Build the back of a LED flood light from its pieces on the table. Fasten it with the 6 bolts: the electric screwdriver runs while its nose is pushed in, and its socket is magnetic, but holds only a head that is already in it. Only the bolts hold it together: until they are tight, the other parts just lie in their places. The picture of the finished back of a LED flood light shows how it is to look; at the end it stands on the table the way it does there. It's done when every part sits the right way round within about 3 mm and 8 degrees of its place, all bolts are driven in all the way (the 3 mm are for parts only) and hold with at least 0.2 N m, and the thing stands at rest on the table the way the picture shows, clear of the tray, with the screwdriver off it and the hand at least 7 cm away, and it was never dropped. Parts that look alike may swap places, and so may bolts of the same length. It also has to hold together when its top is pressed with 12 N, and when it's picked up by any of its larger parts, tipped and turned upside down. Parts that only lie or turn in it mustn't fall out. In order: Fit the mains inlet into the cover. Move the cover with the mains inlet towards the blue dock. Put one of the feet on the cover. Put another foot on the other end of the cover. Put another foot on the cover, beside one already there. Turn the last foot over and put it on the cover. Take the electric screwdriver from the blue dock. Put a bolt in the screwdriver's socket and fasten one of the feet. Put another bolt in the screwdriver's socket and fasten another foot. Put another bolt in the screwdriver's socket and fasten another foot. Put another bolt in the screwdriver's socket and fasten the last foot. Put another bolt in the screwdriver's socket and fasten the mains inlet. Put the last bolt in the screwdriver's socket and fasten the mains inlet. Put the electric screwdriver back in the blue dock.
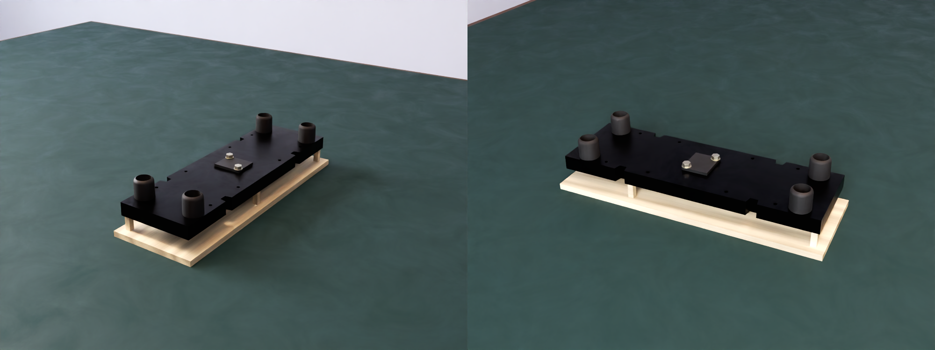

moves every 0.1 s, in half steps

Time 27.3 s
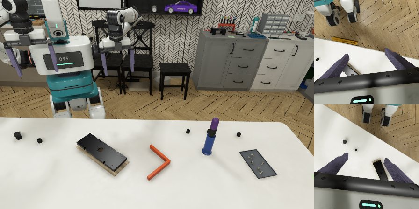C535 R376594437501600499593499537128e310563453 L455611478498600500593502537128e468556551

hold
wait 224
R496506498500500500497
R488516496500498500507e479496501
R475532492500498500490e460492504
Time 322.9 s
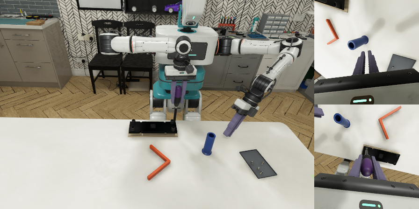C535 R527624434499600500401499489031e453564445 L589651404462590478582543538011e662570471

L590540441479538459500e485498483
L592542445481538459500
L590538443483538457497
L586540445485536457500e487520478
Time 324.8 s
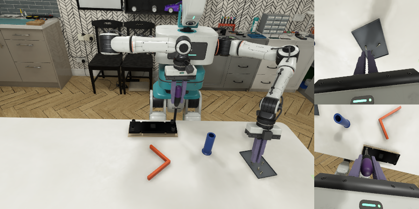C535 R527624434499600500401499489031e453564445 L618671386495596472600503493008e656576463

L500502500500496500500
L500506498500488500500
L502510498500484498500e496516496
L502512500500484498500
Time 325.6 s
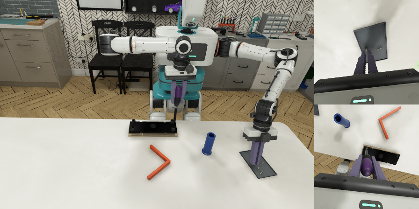C535 R527623434499600500401499489031e454564445 L618674386500596471600502509008e655579461

L502512500
L500510500
L500510500
L500510500
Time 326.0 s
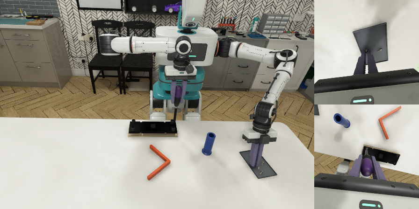C535 R527624434499600500401499489031e454564445 L619677386500596471600502509008e654581461

L500506500
L500502500
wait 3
L500500500500500500492
hold
hold
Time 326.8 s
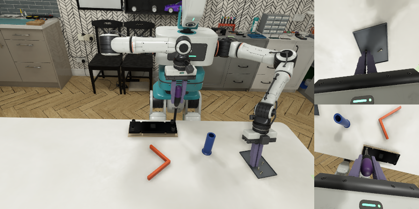C535 R527624434499600500401499489031e454564445 L618677386500596471600502509002e654581461

hold
hold
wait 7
R500498500500494500500 L500496500
R502498500500480500500 L500482500
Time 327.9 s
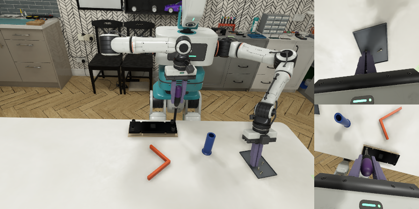C535 R527624434499600500401499487031e454565445 L619677386500596471600502509003e654581461

R508494502500462500500 L498460500
R514490502500440500500 L496436504500498502500
R516488501500424500500 L481434515502488512500
R518488501500416500500e518502491 L457450535501472530500e527482529
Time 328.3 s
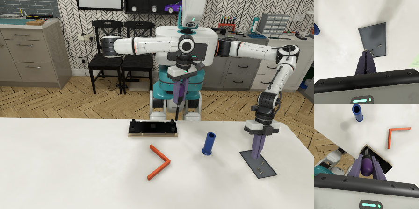C535 R530622434498600500419498441031e456566444 L615664388496596471598509516003e657577464

R520488503500414500500 L436472552503460542500
R520488503500412500500 L424488560506454550500
R518488503500412500500 L420500563510452552500
R518488503500412500500 L420500563514452552500
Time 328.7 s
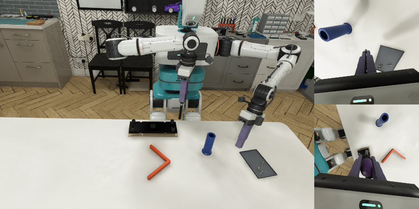C535 R533620434498600499465498406031e460567441 L602662400475592470582537544003e664578472

R518488503500412500500 L422498565516452555500
R518488501500412500500 L424498570520454555500e527520539
R518488501500412500500e516482501 L424498568524456555500
R518490501500412500500 L424498564528458553500
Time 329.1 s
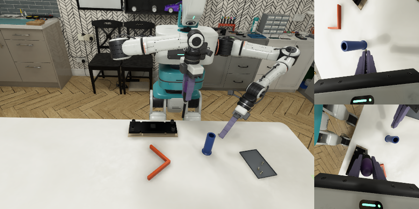C535 R538617433499600498538498408031e465567440 L583662416448579469536553577003e670583480

R518490503500412500500e518496499 L424498564530460553500e513524524
R518488503500412500500e516492499 L424496564532462553500
R518486505500412500500e516482503 L426498566536464553500
R520486503500412500500 L426498566540466551500
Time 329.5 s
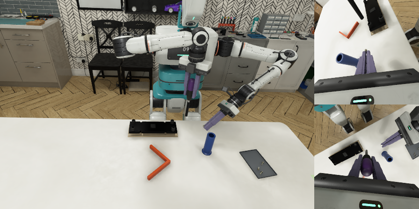C535 R542615433500600498587499451031e469565440 L566662430428563470492536593003e672588484

R518496501500418500500 L430496562540472549500
R514512500500432500500 L438496554537478543500
R510524500500454498500 L451496542529482533500e498540504
R504528502500478498500e498512498 L463496531519488523500e498540508
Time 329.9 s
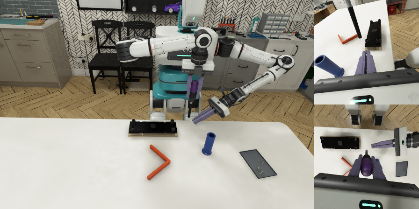C535 R546618434502600498600498493031e472568439 L554661441417547471471507595003e672596485

R500524500500494500500 L477498517512494514500
Le498512502
L498502502
L500500502
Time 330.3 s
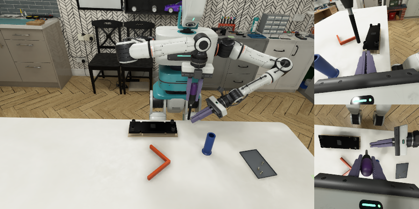C535 R546620433501600498600499494031e471569439 L552661443415545471469502595003e672600486

L500498500500500500500
hold
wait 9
R504500506
R509502516
